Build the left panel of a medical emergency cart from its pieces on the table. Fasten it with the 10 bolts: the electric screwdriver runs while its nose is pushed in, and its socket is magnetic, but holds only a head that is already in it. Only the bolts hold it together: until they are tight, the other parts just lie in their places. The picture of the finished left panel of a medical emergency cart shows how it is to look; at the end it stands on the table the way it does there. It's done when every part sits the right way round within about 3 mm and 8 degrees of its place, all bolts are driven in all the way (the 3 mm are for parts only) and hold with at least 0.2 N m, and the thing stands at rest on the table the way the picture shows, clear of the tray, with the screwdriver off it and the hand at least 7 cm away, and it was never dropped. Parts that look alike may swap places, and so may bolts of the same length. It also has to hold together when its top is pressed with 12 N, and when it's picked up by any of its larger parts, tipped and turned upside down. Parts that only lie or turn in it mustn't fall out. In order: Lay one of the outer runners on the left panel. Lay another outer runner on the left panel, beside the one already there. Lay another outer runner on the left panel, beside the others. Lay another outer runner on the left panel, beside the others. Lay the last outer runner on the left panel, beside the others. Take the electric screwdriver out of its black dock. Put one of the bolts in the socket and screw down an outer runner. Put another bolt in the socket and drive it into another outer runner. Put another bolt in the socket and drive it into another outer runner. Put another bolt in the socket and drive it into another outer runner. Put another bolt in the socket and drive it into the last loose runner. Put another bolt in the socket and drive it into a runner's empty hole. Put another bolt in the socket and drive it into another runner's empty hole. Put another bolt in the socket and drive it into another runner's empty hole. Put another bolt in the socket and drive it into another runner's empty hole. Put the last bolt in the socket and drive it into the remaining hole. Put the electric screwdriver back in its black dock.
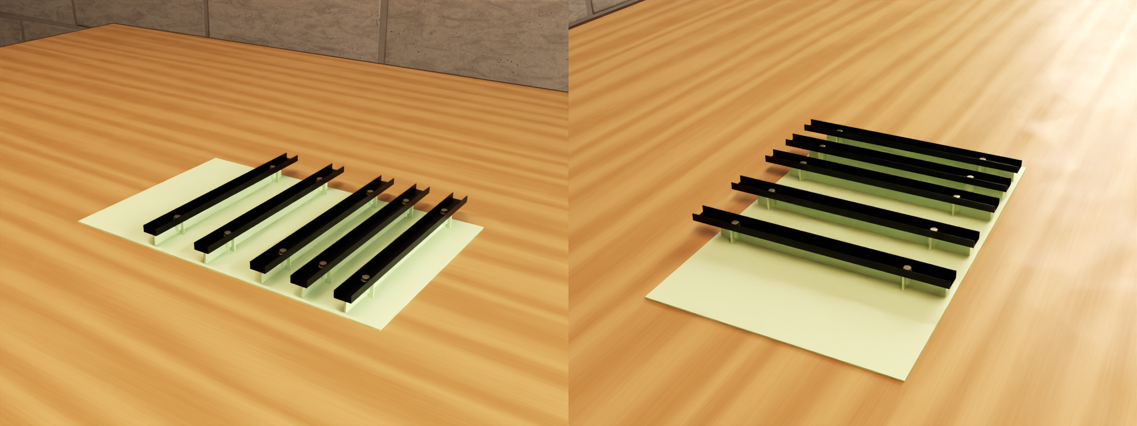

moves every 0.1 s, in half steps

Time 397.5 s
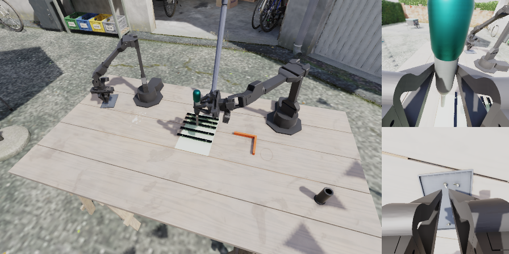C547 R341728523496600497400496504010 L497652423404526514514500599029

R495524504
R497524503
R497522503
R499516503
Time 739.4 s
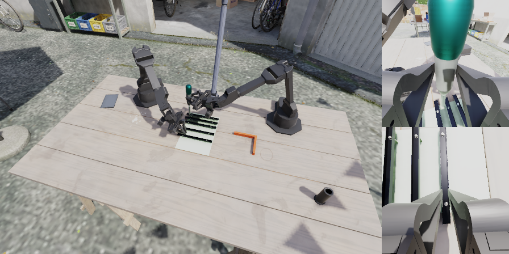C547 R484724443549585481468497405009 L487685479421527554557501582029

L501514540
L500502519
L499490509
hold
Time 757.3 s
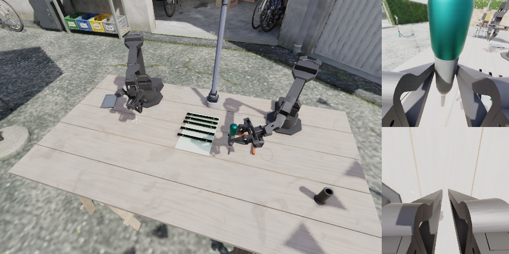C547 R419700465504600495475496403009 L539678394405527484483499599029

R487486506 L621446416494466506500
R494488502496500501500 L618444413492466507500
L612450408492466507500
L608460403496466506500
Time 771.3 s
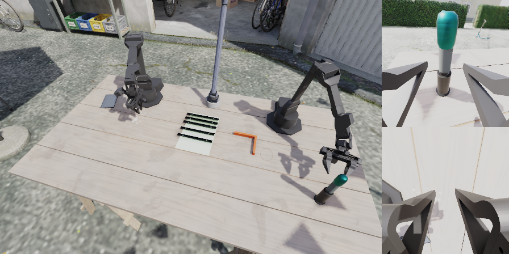C547 R418700466503600496475496403036 L646698358455527415411500546056

hold
hold
hold
hold
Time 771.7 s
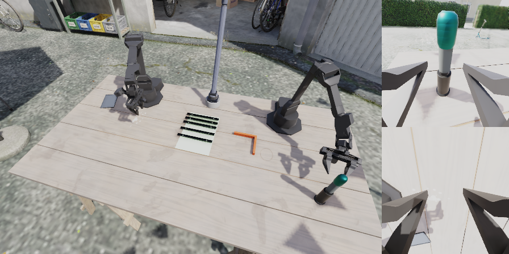C547 R418700466503600496475496403056 L646698358455527415411500546056

hold
hold
hold
hold
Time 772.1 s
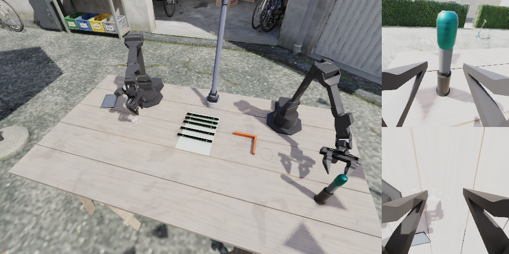C547 R418700466503600496475496403056 L646698358455527415411500546056

hold
hold
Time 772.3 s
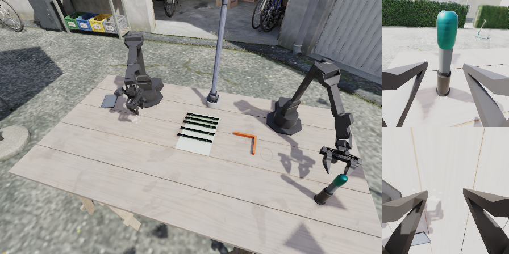C547 R418700466503600495475496403056 L646698358455527415411500546056

hold
hold
hold
hold
hold
hold
hold
hold
hold
hold
hold
hold
hold
hold
hold
hold
hold
hold
hold
hold
hold
hold
hold
hold
hold
hold
hold
hold
hold
hold
hold
hold
hold
hold
hold
hold
hold
hold
hold
hold
hold
hold
hold
hold
hold
hold
hold
hold
hold
hold
hold
hold
hold
hold
hold
hold
hold
hold
hold
hold
R499488496
done
